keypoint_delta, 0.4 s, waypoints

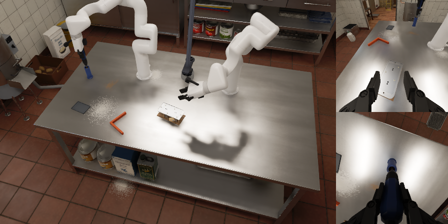R -671 1174 1591, -2 100 -1, -1 1 100, 32. L 40 1183 1163, -87 47 15, 18 0 98, 50. Camera 2156, -3 76 65, 100 4 0

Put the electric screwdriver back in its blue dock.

R500519499500499532500499470 L500500500
